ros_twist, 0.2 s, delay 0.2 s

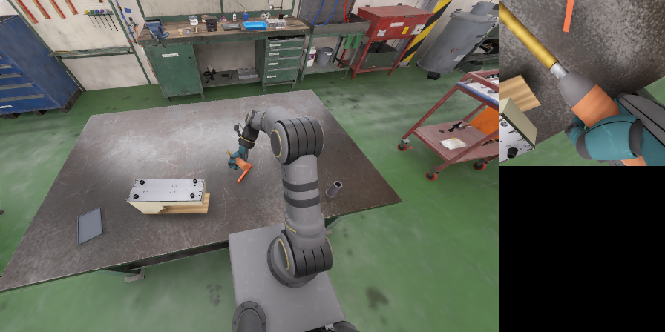R 418 153 1000, -33 90 -28, -31 -39 -87, 0, tips 30 55 85, 16 30 60, 5 29 59. Base. Camera 13 144 1550, 58 -12 -81, -20 -98 0

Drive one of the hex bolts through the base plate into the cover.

twist: {linear: {x: -0.091, y: 0.011, z: -0.028}, angular: {x: 0.12, y: -0.27, z: 1.53}}
gripper: {position: 0.000}
thumb: {thumb_x: 0.000, thumb_y: 0.000, thumb_z: 0.000}
index: {index_x: 0.000, index_y: 0.000, index_z: 0.000}
middle: {middle_x: 0.000, middle_y: 0.000, middle_z: 0.000}
cmd_vel: {linear: {x: 0.000, y: 0.000}, angular: {z: 0.00}}
